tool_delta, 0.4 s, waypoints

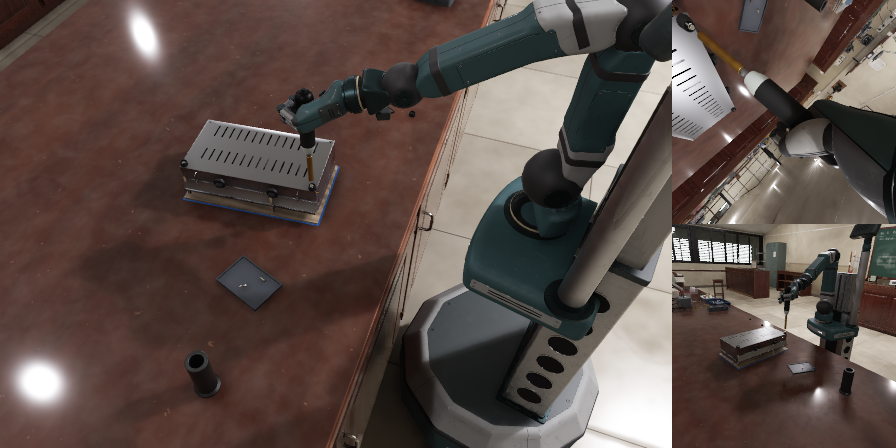R -107 650 822, -72 18 67, -63 21 -74, 0, tips 36 66 101, 20 35 71, 5 35 71. Base. Camera 944, -1 78 63, 100 1 0

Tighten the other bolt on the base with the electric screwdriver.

R505505500499501502500t498506497i501511484m501509479 B500500500
